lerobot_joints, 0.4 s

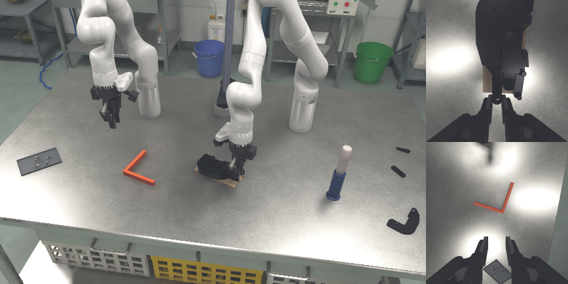R joints -40 21 -54 105 19 63 69, 431 -323 231, 1 0 -100, 100 0 1, 30. L joints 44 38 20 107 -20 38 98, 436 101 61, 0 -1 -100, -94 34 0, 15. Camera 1390 158 978, -76 -12 -64, -15 99 0
{"right_j1.pos": -39.7, "right_j2.pos": 21.4, "right_j3.pos": -53.9, "right_j4.pos": 105.2, "right_j5.pos": 19.3, "right_j6.pos": 62.9, "right_j7.pos": 69.0, "right_grip.pos": 35, "left_j1.pos": 44.4, "left_j2.pos": 37.6, "left_j3.pos": 19.9, "left_j4.pos": 107.4, "left_j5.pos": -20.4, "left_j6.pos": 38.0, "left_j7.pos": 97.9, "left_grip.pos": 18}

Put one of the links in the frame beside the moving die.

{"right_j1.pos": -39.7, "right_j2.pos": 21.4, "right_j3.pos": -54.0, "right_j4.pos": 105.2, "right_j5.pos": 19.3, "right_j6.pos": 62.9, "right_j7.pos": 69.0, "right_grip.pos": 35, "left_j1.pos": 44.4, "left_j2.pos": 37.7, "left_j3.pos": 19.9, "left_j4.pos": 107.1, "left_j5.pos": -20.4, "left_j6.pos": 38.1, "left_j7.pos": 97.8, "left_grip.pos": 0}
